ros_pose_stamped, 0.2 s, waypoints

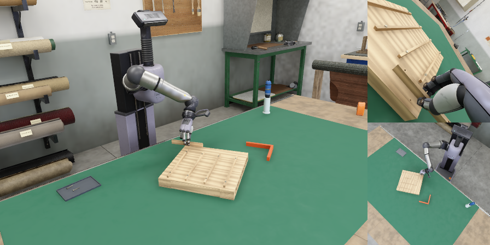R 504 -255 64, 2 -8 -100, 27 -96 8, 4, tips 13 31 104, 20 47 105, 6 47 106, -8 35 49. Base. Camera 1243 -1250 654, -56 74 -37, 81 59 -4
pose: {position: {x: 0.5037, y: -0.2553, z: 0.0637}, orientation: {x: 0.990, y: 0.138, z: 0.006, w: 0.039}}
gripper: {position: 0.0037}
thumb: {thumb_x: 0.0128, thumb_y: 0.0308, thumb_z: 0.1044}
index: {index_x: 0.0198, index_y: 0.0473, index_z: 0.1054}
middle: {middle_x: 0.0056, middle_y: 0.0470, middle_z: 0.1055}
ring: {ring_x: -0.0084, ring_y: 0.0351, ring_z: 0.0494}
base: {forward: 0.0000, left: 0.0000, turn_left: 0.000}

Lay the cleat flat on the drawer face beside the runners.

pose: {position: {x: 0.5665, y: -0.2389, z: 0.0677}, orientation: {x: 0.989, y: 0.143, z: 0.006, w: 0.040}}
gripper: {position: 0.0000}
thumb: {thumb_x: 0.0136, thumb_y: 0.0368, thumb_z: 0.1028}
index: {index_x: 0.0193, index_y: 0.0439, index_z: 0.1042}
middle: {middle_x: 0.0051, middle_y: 0.0437, middle_z: 0.1036}
ring: {ring_x: -0.0083, ring_y: 0.0346, ring_z: 0.0499}
base: {forward: -0.0002, left: -0.0002, turn_left: -0.001}
